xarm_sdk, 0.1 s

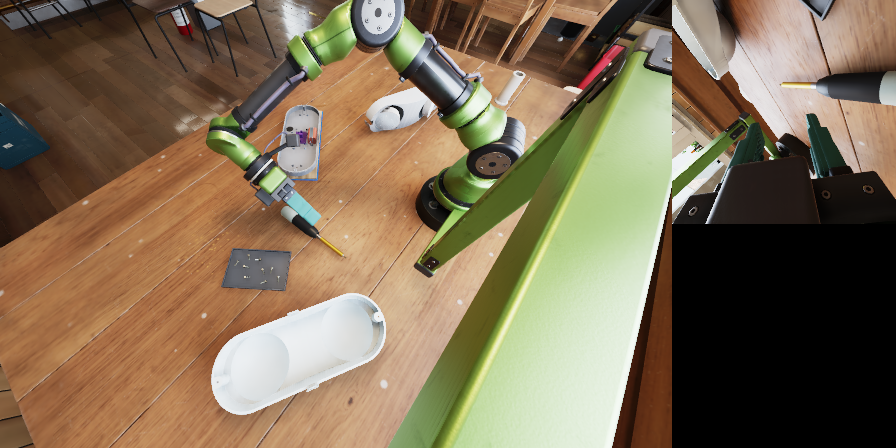R 227 295 100, -78 -12 -61, 62 -28 -74, 50. Camera 21 451 527, 30 -36 -88, -77 -64 0
arm.set_servo_cartesian([226.7, 294.8, 100.4, -129.6, 16.9, 85.3])
arm.set_gripper_position(450)

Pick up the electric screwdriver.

arm.set_servo_cartesian([239.9, 294.8, 95.4, -130.7, 29.5, 74.6])
